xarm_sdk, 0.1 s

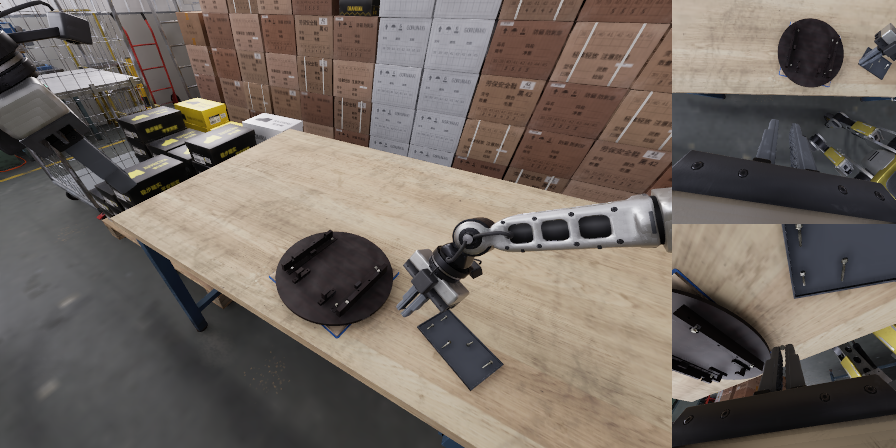R 392 -230 79, 1 45 -89, -95 -27 -15, 6. L 474 186 395, 19 -27 -94, -83 -56 0, 17. Base. Head -13 40. Camera 123 -19 568, 75 -17 -64, -22 -97 0
right.set_servo_cartesian([392.1, -229.6, 79.3, -170.7, 25.2, -70.4])
right.set_gripper_position(47)
left.set_servo_cartesian([474.5, 185.9, 395.1, -179.8, -19.4, -55.8])
left.set_gripper_position(129)
base.move(0.0, 0.0, 0.0)
head.move(-12.9, 40.0)

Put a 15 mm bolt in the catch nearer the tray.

right.set_servo_cartesian([406.2, -199.4, 86.3, -170.1, 16.2, -68.9])
right.set_gripper_position(0)
left.set_servo_cartesian([474.9, 186.0, 395.2, -179.9, -19.4, -55.8])
